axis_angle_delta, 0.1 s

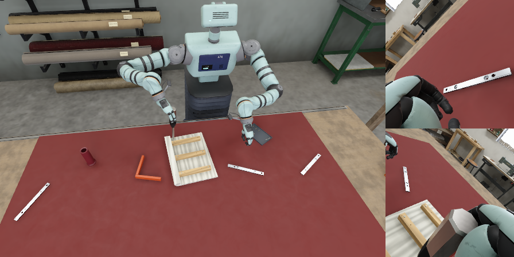R 511 -290 228, -6 18 -98, 94 34 1, 24, tips 11 18 104, 18 58 105, 3 53 105. L 610 89 94, 0 0 -100, -97 -23 0, 3, tips 14 -28 90, 15 -51 91, 5 -36 62. Base. Camera 1255 -294 981, -66 10 -75, 13 99 1

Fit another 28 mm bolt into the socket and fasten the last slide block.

right position: 0.0 0.2 0.1; rotation: 1.00 0.01 -0.01 0.1; gripper: 0.9; thumb: 0.4 2.0 -0.5; index: -0.1 -1.6 -0.5; middle: 0.0 -0.4 -0.1
left position: 0.0 0.0 0.0; gripper: 0.3; thumb: 0.0 0.0 0.0; index: 0.0 0.0 0.0; middle: 0.0 0.0 0.0
base: 0.0 0.0 0.0
